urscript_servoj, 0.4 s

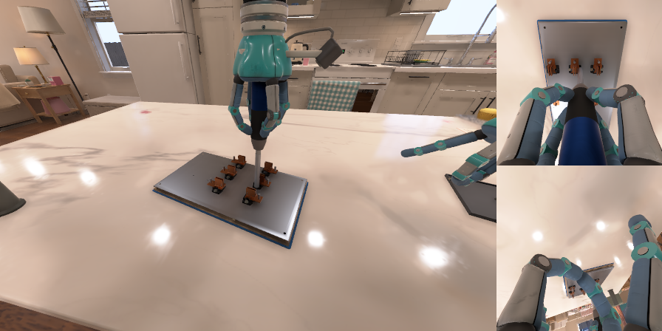R joints 23 55 -14 104 91 -93 -82, 397 -307 89, -9 53 -84, -37 77 52, 0, tips 0 -5 111, 76 0 122, 0 6 111, -81 0 120. L joints 89 24 -74 86 -91 88 -77, 445 10 154, -1 0 -100, -91 -41 1, 23, tips 0 20 121, 17 0 121, 0 -17 121, -20 0 122. Torso joints 410. Base. Camera 165 7 261, 83 7 -56, 8 -100 0
servoj([0.3949, 0.9619, -0.2439, 1.8126, 1.5968, -1.6286, -1.4231]) # right
rq_move(255) # right
set_thumb([0.000, -0.005, 0.111]) # right
set_index([0.076, 0.000, 0.122]) # right
set_middle([0.000, 0.006, 0.111]) # right
set_ring([-0.081, 0.000, 0.120]) # right
servoj([1.5452, 0.4257, -1.2934, 1.5028, -1.5856, 1.5403, -1.3450]) # left
rq_move(208) # left
set_thumb([0.000, 0.020, 0.121]) # left
set_index([0.017, 0.000, 0.121]) # left
set_middle([0.000, -0.017, 0.121]) # left
set_ring([-0.020, 0.000, 0.122]) # left
set_torso([0.410])
set_base([0.000, 0.000, 0.0000])

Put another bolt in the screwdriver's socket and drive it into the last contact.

servoj([0.3780, 0.8837, -0.2188, 1.7766, 1.6696, -1.6092, -1.9845]) # right
set_thumb([0.000, 0.000, 0.107]) # right
set_middle([0.000, -0.003, 0.104]) # right
set_ring([-0.085, 0.000, 0.117]) # right
servoj([1.5393, 0.4262, -1.2975, 1.5044, -1.5887, 1.5357, -1.3455]) # left
rq_move(237) # left
set_thumb([0.001, -0.007, 0.104]) # left
set_index([-0.022, -0.002, 0.087]) # left
set_middle([0.002, 0.022, 0.087]) # left
set_ring([0.019, -0.002, 0.090]) # left
set_base([0.000, 0.000, 0.0001])
